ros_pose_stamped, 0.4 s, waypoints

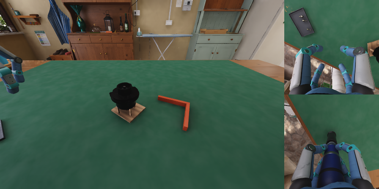R 279 -462 156, -1 0 -100, 36 -93 0, 31, tips 0 -22 123, 22 0 123, 0 22 123, -22 0 123. L 369 293 175, 0 1 -100, 97 -25 0, 61, tips 0 37 123, 37 0 123, 0 -37 123, -37 0 123. Base. Head -3 35. Camera 164 -5 285, 82 -5 -58, -6 -100 0
right_pose: {position: {x: 0.2792, y: -0.4619, z: 0.1562}, orientation: {x: -0.983, y: -0.184, z: 0.003, w: 0.000}}
right_gripper: {position: 0.0307}
right_thumb: {thumb_x: 0.0000, thumb_y: -0.0222, thumb_z: 0.1228}
right_index: {index_x: 0.0221, index_y: 0.0000, index_z: 0.1226}
right_middle: {middle_x: 0.0000, middle_y: 0.0219, middle_z: 0.1231}
right_ring: {ring_x: -0.0222, ring_y: 0.0000, ring_z: 0.1229}
left_pose: {position: {x: 0.3692, y: 0.2929, z: 0.1751}, orientation: {x: -0.791, y: -0.611, z: -0.003, w: 0.001}}
left_gripper: {position: 0.0613}
left_thumb: {thumb_x: 0.0000, thumb_y: 0.0373, thumb_z: 0.1227}
left_index: {index_x: 0.0375, index_y: 0.0000, index_z: 0.1231}
left_middle: {middle_x: 0.0000, middle_y: -0.0373, middle_z: 0.1229}
left_ring: {ring_x: -0.0374, ring_y: 0.0000, ring_z: 0.1229}
base: {forward: 0.0000, left: 0.0000, turn_left: 0.000}
head: {pan: -0.058, tilt: 0.612}

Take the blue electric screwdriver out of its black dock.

right_pose: {position: {x: 0.2786, y: -0.4619, z: 0.1724}, orientation: {x: -0.983, y: -0.185, z: 0.003, w: 0.001}}
right_gripper: {position: 0.0145}
right_thumb: {thumb_x: 0.0000, thumb_y: 0.0101, thumb_z: 0.0998}
right_index: {index_x: -0.0190, index_y: 0.0000, index_z: 0.0886}
right_middle: {middle_x: 0.0000, middle_y: -0.0222, middle_z: 0.0862}
right_ring: {ring_x: 0.0200, ring_y: 0.0000, ring_z: 0.0878}
left_gripper: {position: 0.0620}
left_thumb: {thumb_x: 0.0000, thumb_y: 0.0379, thumb_z: 0.1225}
left_index: {index_x: 0.0376, index_y: 0.0000, index_z: 0.1231}
left_middle: {middle_x: 0.0000, middle_y: -0.0371, middle_z: 0.1230}
left_ring: {ring_x: -0.0376, ring_y: 0.0000, ring_z: 0.1228}
head: {pan: -0.057, tilt: 0.612}
